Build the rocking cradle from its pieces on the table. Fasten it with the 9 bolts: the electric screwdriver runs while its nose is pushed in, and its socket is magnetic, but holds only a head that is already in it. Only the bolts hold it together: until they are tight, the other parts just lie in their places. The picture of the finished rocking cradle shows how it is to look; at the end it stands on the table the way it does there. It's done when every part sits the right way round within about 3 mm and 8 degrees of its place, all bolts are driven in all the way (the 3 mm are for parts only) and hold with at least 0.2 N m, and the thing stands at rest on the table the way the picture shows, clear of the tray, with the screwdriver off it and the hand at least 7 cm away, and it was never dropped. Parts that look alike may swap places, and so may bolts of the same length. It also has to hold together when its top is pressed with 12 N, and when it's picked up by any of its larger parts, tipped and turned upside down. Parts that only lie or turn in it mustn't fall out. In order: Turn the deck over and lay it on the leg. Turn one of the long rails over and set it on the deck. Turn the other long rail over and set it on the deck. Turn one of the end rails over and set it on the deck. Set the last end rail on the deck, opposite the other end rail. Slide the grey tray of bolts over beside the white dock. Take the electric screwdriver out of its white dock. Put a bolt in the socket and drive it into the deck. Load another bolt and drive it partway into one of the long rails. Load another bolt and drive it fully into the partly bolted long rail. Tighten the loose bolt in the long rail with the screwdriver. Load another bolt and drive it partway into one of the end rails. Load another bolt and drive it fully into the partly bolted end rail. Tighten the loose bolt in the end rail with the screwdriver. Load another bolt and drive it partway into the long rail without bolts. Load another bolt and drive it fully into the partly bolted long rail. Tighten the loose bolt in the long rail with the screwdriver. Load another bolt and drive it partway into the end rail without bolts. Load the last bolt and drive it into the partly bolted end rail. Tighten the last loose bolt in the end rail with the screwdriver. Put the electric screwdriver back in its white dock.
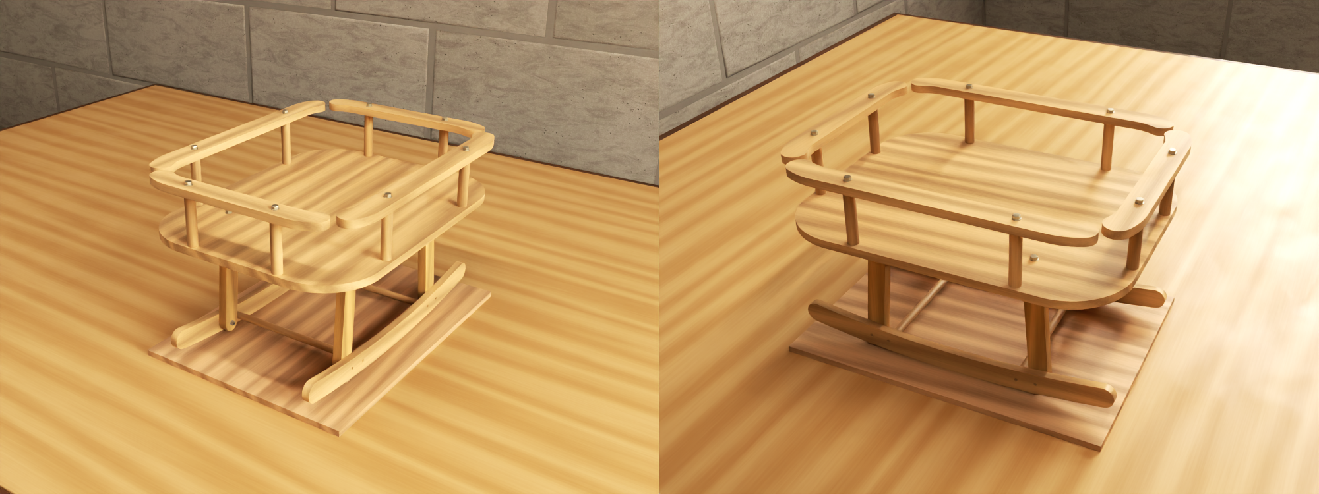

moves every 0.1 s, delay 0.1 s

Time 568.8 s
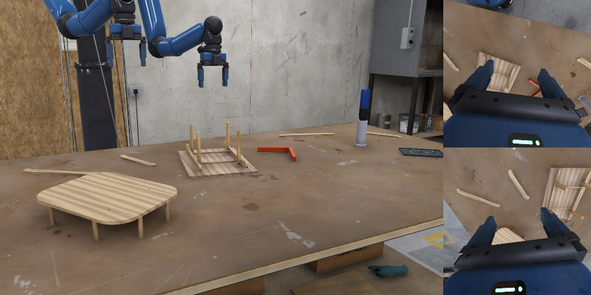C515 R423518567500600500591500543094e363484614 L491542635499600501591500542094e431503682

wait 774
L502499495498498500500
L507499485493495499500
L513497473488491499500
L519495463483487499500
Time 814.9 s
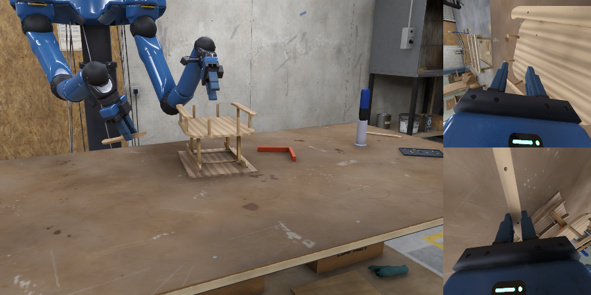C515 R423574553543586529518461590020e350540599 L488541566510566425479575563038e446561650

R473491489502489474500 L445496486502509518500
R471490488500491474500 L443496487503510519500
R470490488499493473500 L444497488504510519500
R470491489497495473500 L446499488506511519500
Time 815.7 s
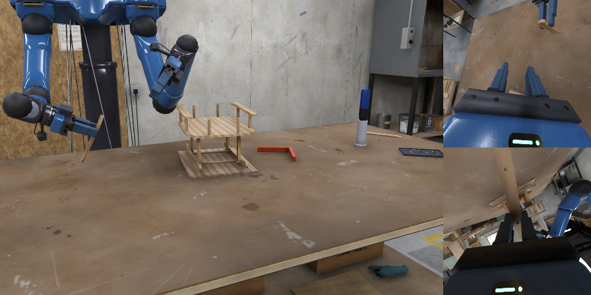C515 R397565543587532537470475592020e324552599 L440539554451564441464547581038e440557638

R464485489492505476500 L452503482511510517500
R468487489493506480500 L454507481511509516500
R475490492494505485500 L454511484511508516500
R484493496496504491500 L455515488511507514500
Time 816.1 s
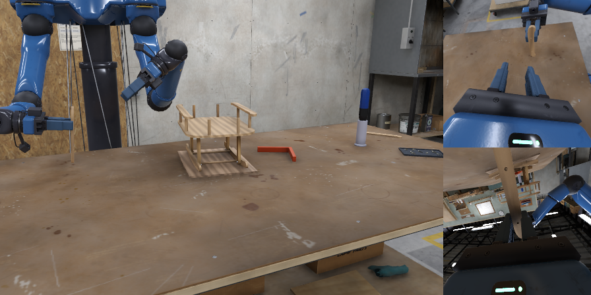C515 R382559538596505528473496596020e316555602 L418542546428557460467523592038e435553630

R493497499498502496500 L457521490510506511500
L460527491508505509500
L464532493506503507500
R501500500 L470536497504502505500
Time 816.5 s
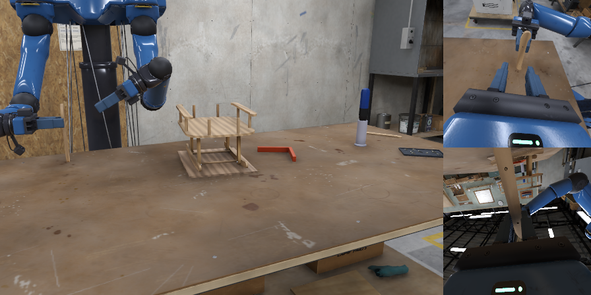C515 R379558537597500525475501597020e315556602 L399552541416549475474505596038e428554628

L477540500502501502500
L481535499501500500500
L483521498
L486508497
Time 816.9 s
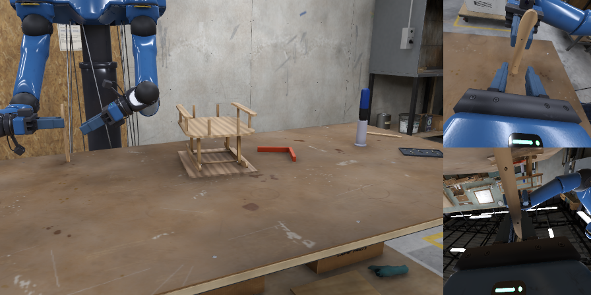C515 R379558537597500525475501597020e315556602 L390567540414547478475500597038e425556631

L493503499
L499500500
hold
hold
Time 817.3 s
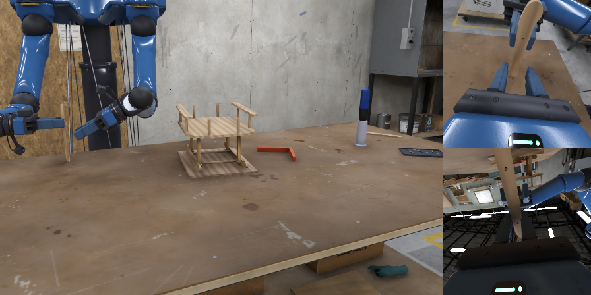C515 R379558537597500525475501597020e315556602 L386569540415547478475500597038e423556631

hold
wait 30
L499500500
L496502499
L493504497
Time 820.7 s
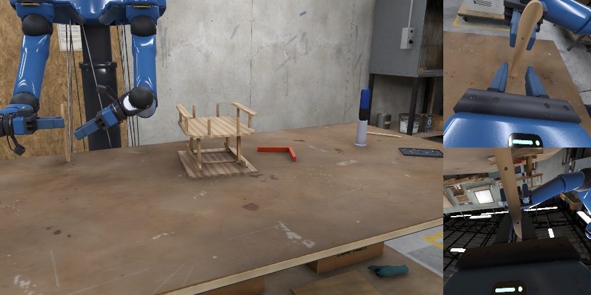C515 R379558537597500525475501597020e315556602 L386569540415547478475500597038e423556631

L490502497
L489500498
L490499498
L492499498
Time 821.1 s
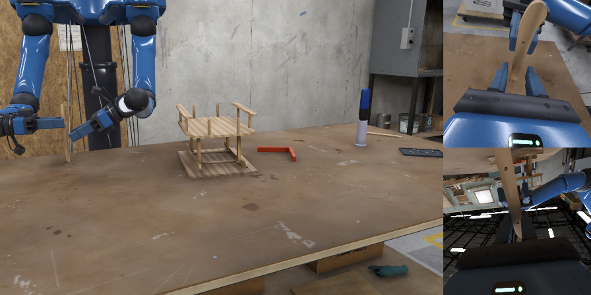C515 R379558537597500525475501597020e315556602 L382570538415547478475500597038e422556630

L494499499
L496499500
hold
L500500500
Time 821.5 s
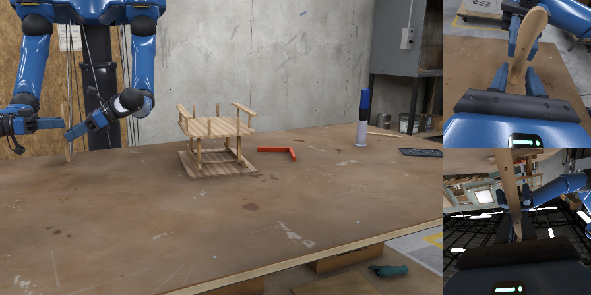C515 R379558537597500525475501597020e315556602 L379570538415547478475501597038e420556630

L500500500500500500462
hold
hold
hold
hold
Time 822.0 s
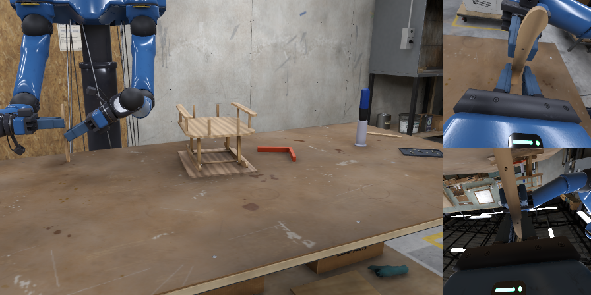C515 R379558537597500525475501597020e315556602 L379570538415547478475500597021e420556630

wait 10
R500500500500500500517
hold
hold
hold
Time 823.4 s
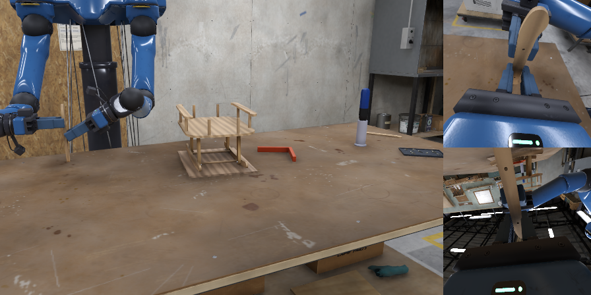C515 R379558537597500525475500597034e315556602 L379570538415547478475500597020e420556630

hold
R495499499 L506498501
R488499497 L513497503
R483499496 L519492501499500498500
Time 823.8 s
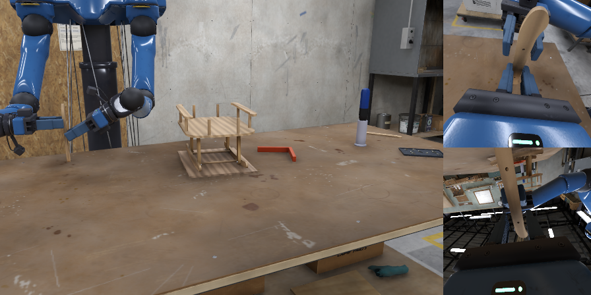C515 R377558537597500525475500597037e314555601 L381569538415547478475501597020e422556630

R481499496 L523485496499499495500
R479498495 L531483487498498490500
R475498495 L539487478498498484500
R476499495 L545490475498498482500
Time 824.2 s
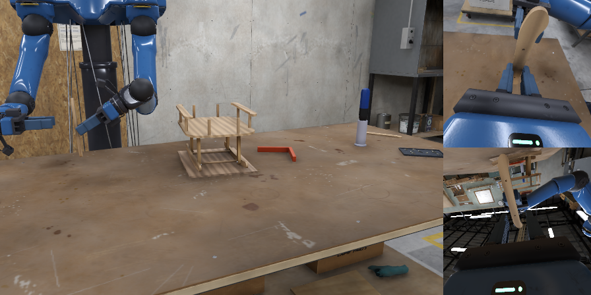C515 R368558534597500525475500597037e310554599 L393564534421556475473506596020e426550624

R480499496 L548492476498497481500
R489499498 L550492479499497480500
R496499499 L550491481500497480500
R500499500 L550489485500497480500
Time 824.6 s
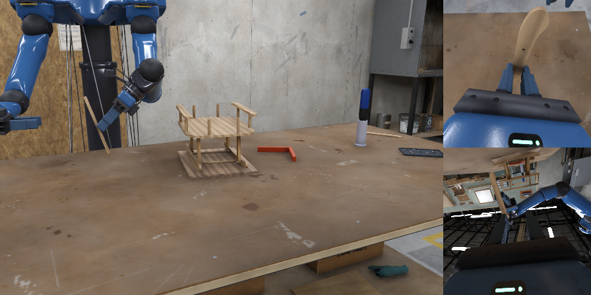C515 R361558533597500525475500597037e307552598 L415560524441576472473515595020e432538614

L550488488501498480500
L551487490502498480500
L552486492502498481500
L553484495503498481500
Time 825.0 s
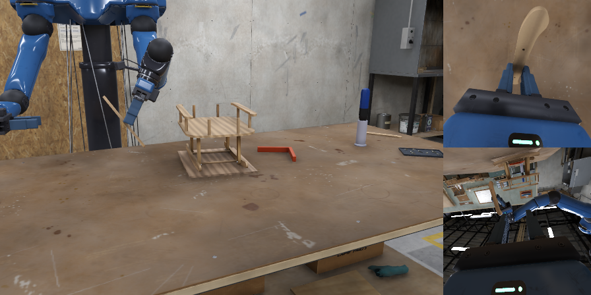C515 R361557533597500525475500597037e307552598 L438555519467590472475520595020e437527608

L552482498504498481500
L551480502505498482500
L549479506506498483500
L548478509506498483500
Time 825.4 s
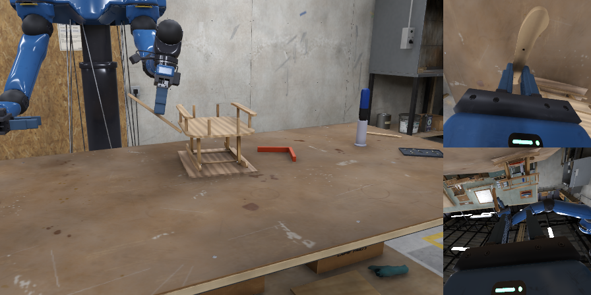C515 R361557533597500525475500597037e307552598 L461546520493597478478520596020e442514604

L547478511507498482500
L547478514508498483500
L547479517509497483500
L547483520510497483500
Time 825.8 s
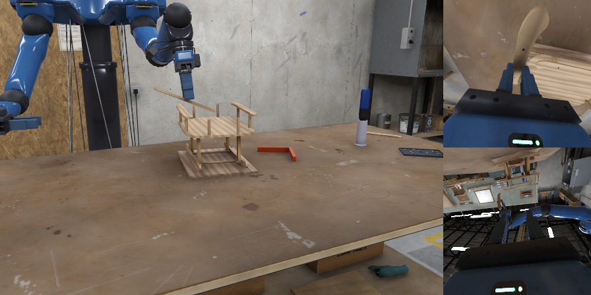C515 R361557533597500525475500597037e307552598 L482537525519598490479514597020e446505602

L547489523511497483500
L541505523510497485500
L531525521509498488500
L518536515506499492500
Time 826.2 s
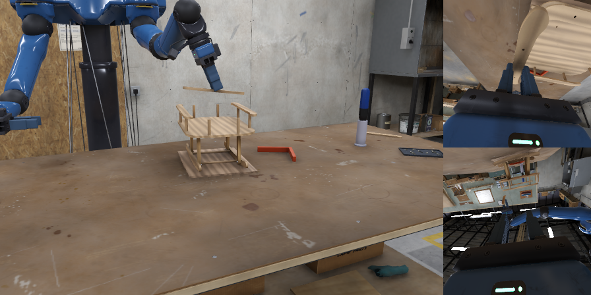C515 R361557533597500525475500597037e307552598 L501535535541591507477503597020e448505603

L508536508503499496500
L502528503501500498500
L500519501
L499512501500500500500
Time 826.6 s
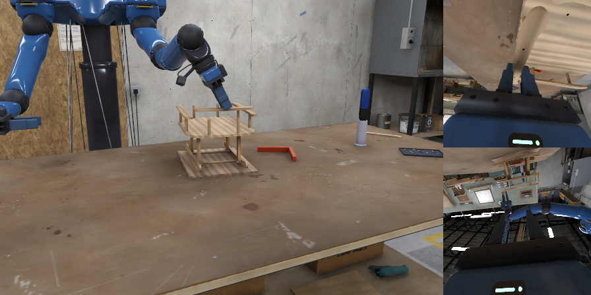C515 R361557533597500525475500597037e307552598 L505550539546588511477500597020e448512605

hold
hold
L500500499
hold
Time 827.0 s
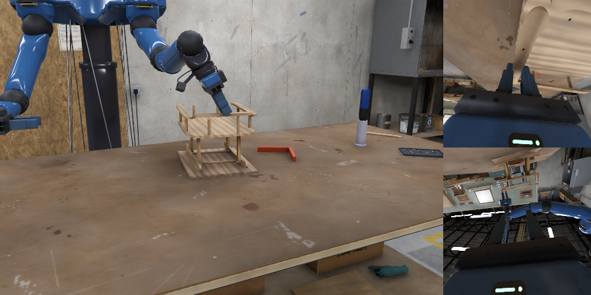C515 R361557533597500525475500597037e307552598 L505552539546588511476500597020e448512605

L499499499
hold
hold
hold
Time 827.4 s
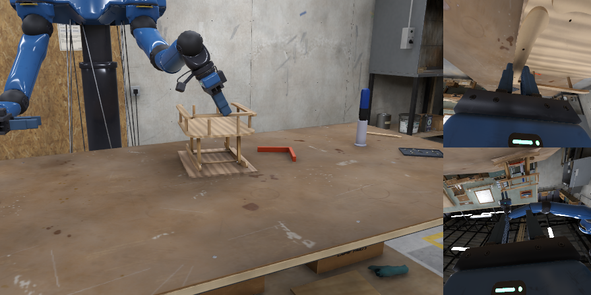C515 R361557533597500525475500597037e307552598 L505552538546588511476500597020e447512605

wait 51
L500500500
L501502500
L501502501
L500502501
L500502501
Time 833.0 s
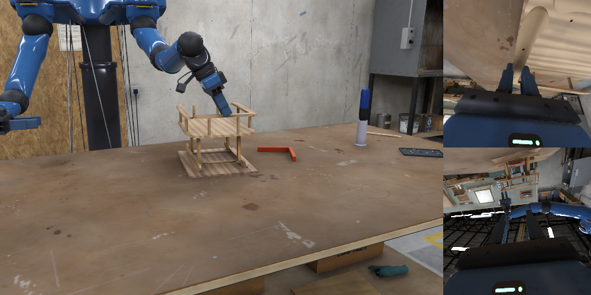C515 R361557533597500525475500597037e307552598 L505553538546588511476500597020e448512605

hold
L500501500
L500502500
hold
